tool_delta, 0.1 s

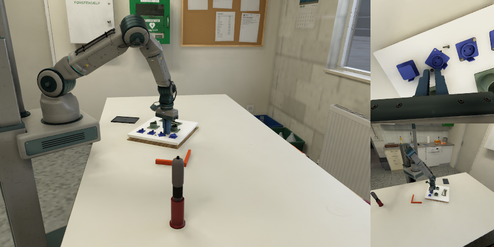R -85 521 1306, 0 100 0, -81 0 59, 10. Base. Camera 569, 1 34 94, 100 -2 0

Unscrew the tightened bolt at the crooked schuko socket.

R501498500500500534500
